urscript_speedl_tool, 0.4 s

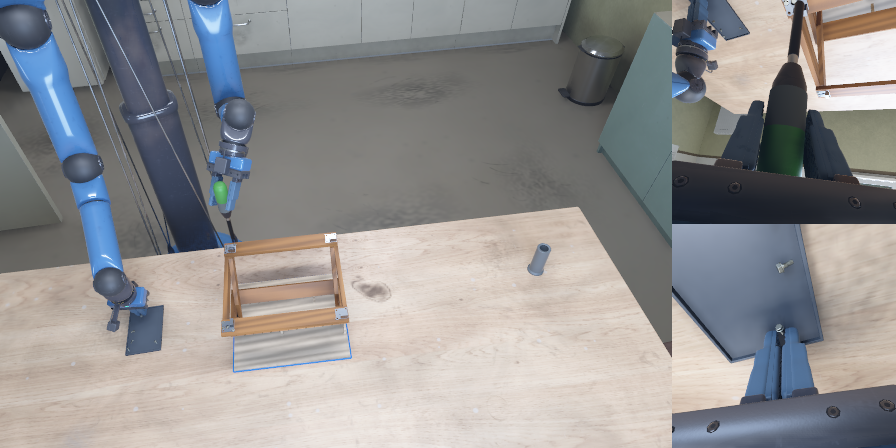R -601 1273 832, -1 97 26, -100 0 -4, 6. L -311 926 916, -25 76 -60, 93 0 -38, 38. Base. Camera 2051, -2 74 67, 100 3 0

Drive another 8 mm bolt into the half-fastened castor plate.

speedl(in_tool([0.000, 0.000, 0.000, 0.00, 0.00, 0.00]), a=5) # right
rq_move(255) # right
speedl(in_tool([0.000, 0.000, 0.000, 0.00, 0.00, 0.00]), a=5) # left
rq_move(178) # left
set_base([0.000, 0.000, 0.000])
